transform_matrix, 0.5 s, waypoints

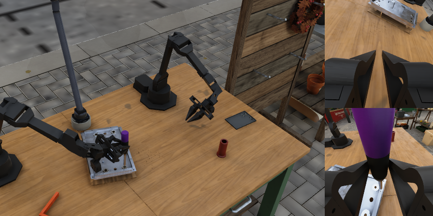R 434 -30 968, 3 93 -37, 100 -3 0, 31. L 396 379 885, -10 -80 -59, -98 -2 19, 12. Camera 1455 -764 2194, -58 52 -63, 63 77 7
right matrix: 0.008 0.999 0.033 0.434 0.367 -0.033 0.929 -0.030 0.930 0.004 -0.367 0.968; gripper: 0.031
left matrix: 0.160 -0.982 -0.101 0.396 -0.602 -0.017 -0.798 0.379 0.782 0.189 -0.594 0.885; gripper: 0.012

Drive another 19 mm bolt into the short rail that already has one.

right matrix: 0.009 0.999 0.032 0.434 0.367 -0.033 0.929 -0.030 0.930 0.003 -0.368 0.966; gripper: 0.021
left matrix: 0.381 -0.922 0.065 0.403 -0.659 -0.320 -0.681 0.452 0.649 0.217 -0.729 0.873
